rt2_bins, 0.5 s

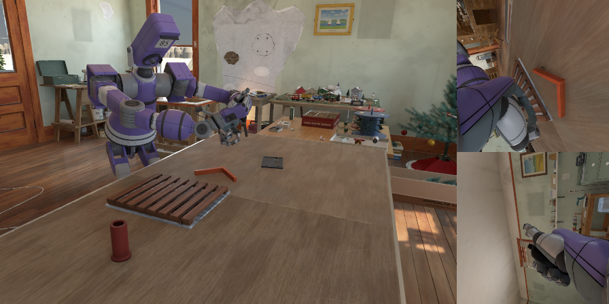R 640 201 1102, -27 71 65, 94 33 3, 0, tips 67 95 79, 21 35 78, 5 30 66, -11 30 65. L 582 190 883, 87 -19 -46, 35 89 29, 0, tips 18 -41 107, 19 -53 108, 7 -45 63, -10 -43 56. Base. Camera 1610 -568 1237, -78 56 -29, 57 82 2

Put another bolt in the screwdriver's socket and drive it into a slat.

0 128 128 128 128 128 128 255 128 128 128 128 128 128 128 128 128 128 128 128 128 128 128 128 128 128 255 129 129 129 128 128 128 128 128 128 128 128 128 128 128 128
